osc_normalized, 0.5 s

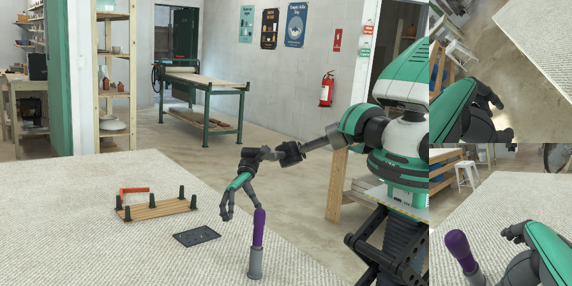R 639 -104 173, 1 63 -78, 100 0 1, 96, tips 15 -12 123, 21 105 124, 4 106 125, -13 107 122, -28 104 102. L 398 400 280, 0 1 -100, -100 0 0, 20, tips 15 -23 125, 15 -71 126, 6 -44 74, -10 -40 66, -21 -39 60. Base. Camera 1288 831 686, -48 -84 -25, -88 48 5

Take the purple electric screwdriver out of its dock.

[-0.009, 0.074, 0.024, 0.730, -0.044, 0.038, -1.00, 0.000, 0.000, 0.000, 0.000, 0.000, 0.000, 0.000, 0.000, 0.000, 0.000, 0.000, 0.000, 0.000, 0.000, 0.000, 0.000, 0.000, 0.000, 0.000, 0.000, 0.000, 0.59, 0.000, 0.000, 0.000, 0.000, 0.000, 0.000, 0.000, 0.000, 0.000, 0.000, 0.000, 0.000, 0.000, 0.000, 0.000, 0.000, 0.000, 0.000]
